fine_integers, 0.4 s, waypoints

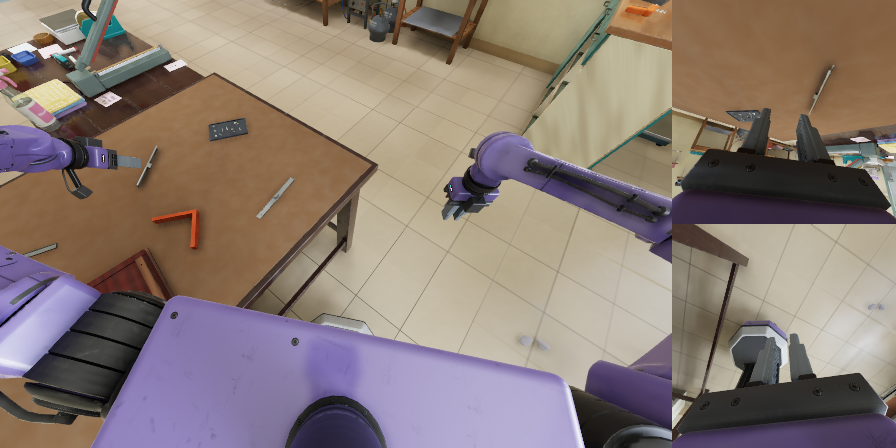R 479 -231 111, 0 0 -100, 16 -99 0, 19. L 465 692 137, 60 4 -80, -7 100 -1, 38. Base. Camera 114 12 630, 47 9 -88, 19 -98 0
47944,-23066,11143,-31293,-2518,15,1862,46547,69247,13675,-867,24927,217,3805,0,0,0

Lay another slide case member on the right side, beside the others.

47941,-23057,11149,-31299,-2519,20,1862,42292,76686,6560,-2643,24740,960,3805,-1,0,-7
